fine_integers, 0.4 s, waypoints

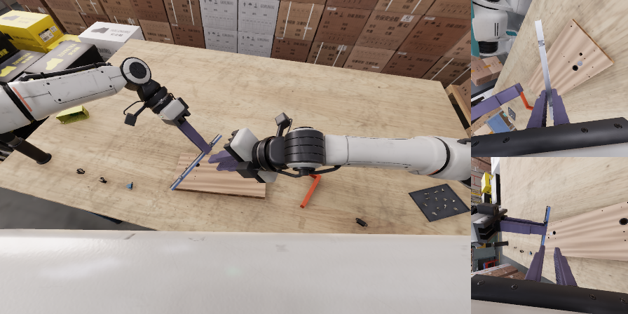R 387 54 151, 30 64 -71, -30 -64 -70, 22. L 454 98 120, -27 -56 -78, 59 54 -60, 12. Base. Camera 138 1 592, 52 1 -86, 1 -100 0
38689,5411,15066,-23144,5141,-2084,2189,45397,9807,12033,-10676,-27168,10214,1198,0,0,0

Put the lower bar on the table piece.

38872,5632,14737,-23126,5142,-2129,2189,44280,6511,12908,-6084,-26994,11045,904,-74,4,-2
